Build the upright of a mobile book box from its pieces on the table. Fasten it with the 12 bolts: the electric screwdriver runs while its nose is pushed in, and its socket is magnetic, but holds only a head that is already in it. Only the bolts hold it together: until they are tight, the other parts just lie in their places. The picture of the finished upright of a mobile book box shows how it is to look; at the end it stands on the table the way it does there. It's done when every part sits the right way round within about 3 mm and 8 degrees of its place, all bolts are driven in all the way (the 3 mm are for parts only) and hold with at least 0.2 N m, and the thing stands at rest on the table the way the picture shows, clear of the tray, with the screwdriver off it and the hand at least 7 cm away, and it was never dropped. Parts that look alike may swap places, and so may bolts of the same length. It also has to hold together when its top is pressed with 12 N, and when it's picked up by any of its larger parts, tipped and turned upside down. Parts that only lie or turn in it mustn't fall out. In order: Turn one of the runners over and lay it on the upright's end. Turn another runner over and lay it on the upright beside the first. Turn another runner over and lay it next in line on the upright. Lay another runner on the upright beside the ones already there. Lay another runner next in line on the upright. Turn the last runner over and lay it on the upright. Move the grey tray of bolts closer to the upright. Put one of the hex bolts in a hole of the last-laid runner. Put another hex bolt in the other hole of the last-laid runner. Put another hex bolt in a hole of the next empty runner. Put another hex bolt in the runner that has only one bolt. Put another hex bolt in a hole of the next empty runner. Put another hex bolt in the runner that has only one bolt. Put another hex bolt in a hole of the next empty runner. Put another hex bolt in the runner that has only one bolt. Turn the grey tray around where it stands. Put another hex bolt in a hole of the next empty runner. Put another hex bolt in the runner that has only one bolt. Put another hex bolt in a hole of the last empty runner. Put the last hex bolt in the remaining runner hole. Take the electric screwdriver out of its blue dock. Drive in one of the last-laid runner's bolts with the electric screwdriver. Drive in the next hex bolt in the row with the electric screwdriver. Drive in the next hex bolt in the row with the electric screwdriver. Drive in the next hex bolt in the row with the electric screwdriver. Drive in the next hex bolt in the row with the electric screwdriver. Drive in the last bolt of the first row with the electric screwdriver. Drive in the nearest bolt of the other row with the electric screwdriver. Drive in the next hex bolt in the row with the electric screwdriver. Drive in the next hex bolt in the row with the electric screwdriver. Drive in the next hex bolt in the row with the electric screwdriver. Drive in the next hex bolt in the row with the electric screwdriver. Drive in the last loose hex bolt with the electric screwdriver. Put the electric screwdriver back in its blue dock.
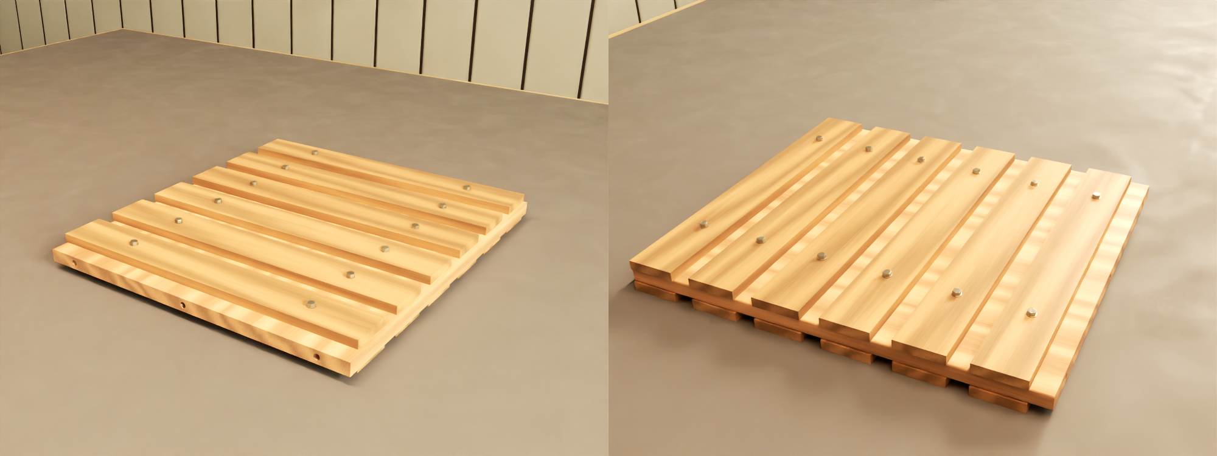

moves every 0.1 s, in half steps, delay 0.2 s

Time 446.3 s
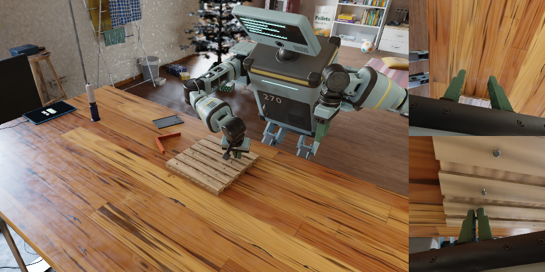C532 R539692525516589542404504529006e491635569 L602637478500600501437500422041e676605476

hold
R500504500
R500506500
hold
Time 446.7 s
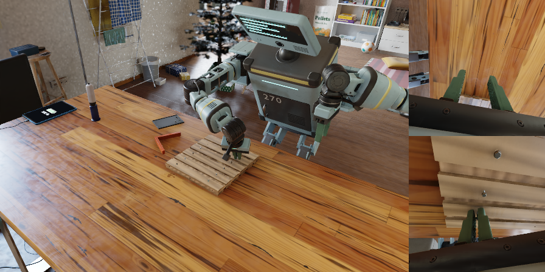C532 R539692525516589542404504529006e492635569 L602637478500600501437500422041e676605476

R500502500
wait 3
R500502500500500500514
R500502500500500500508
hold
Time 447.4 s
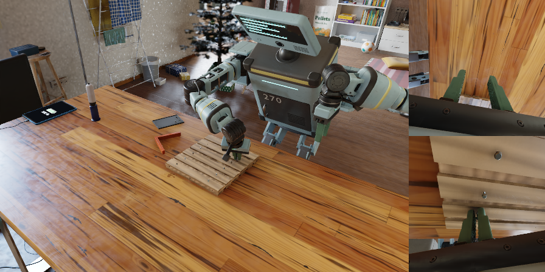C532 R539693525516589542404504529011e492636569 L602637478500600501437500422041e676605476

hold
hold
hold
hold
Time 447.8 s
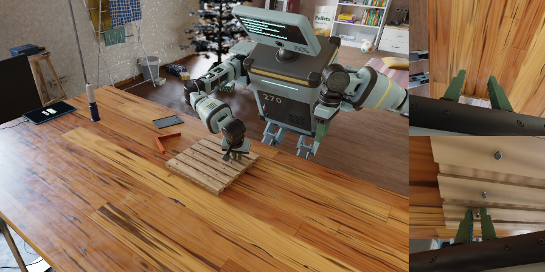C532 R539693525516589542404504529014e492636569 L602637478500600501437500422041e676605476

hold
hold
hold
hold
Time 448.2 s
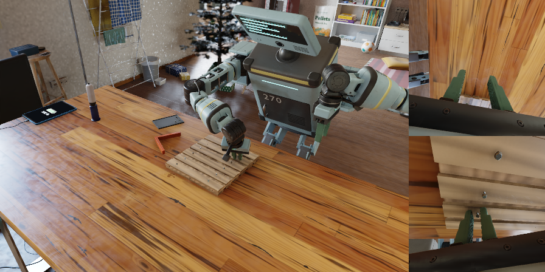C532 R539693525516589542404504529014e492636569 L602637478500600501437500422041e676605476

hold
hold
hold
hold
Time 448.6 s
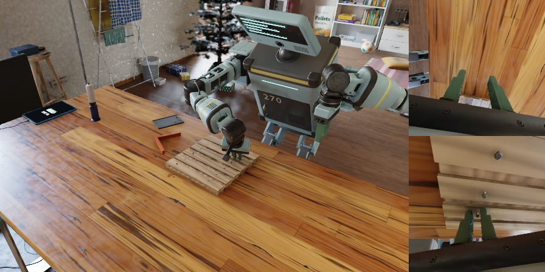C532 R539693525516589542404504529014e492636569 L602637478500600501437500422041e676605476

hold
hold
hold
hold
